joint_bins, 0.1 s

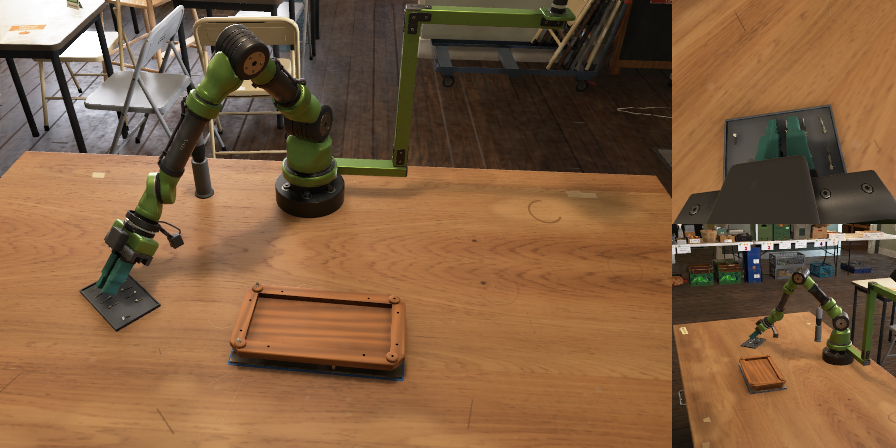R joints 23 38 -26 117 135 28 -143, 376 -362 38, 55 -45 -71, -64 -77 0, 11. Camera 1166 121 830, -79 -4 -61, -6 100 1

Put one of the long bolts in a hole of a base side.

126 129 127 127 131 128 128 30
